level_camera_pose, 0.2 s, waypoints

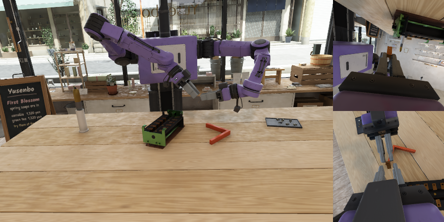R 116 307 1034, 63 73 -29, -39 -3 -92, 26. L 155 318 1018, -90 23 36, -37 -3 -93, 14. Base. Camera 475, -2 35 94, 100 6 0
R529577508563573471461497408026 L539579504410523536463497407014 B500500500

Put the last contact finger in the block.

R527575509562573471461497408026 L538579505410523536463497407012
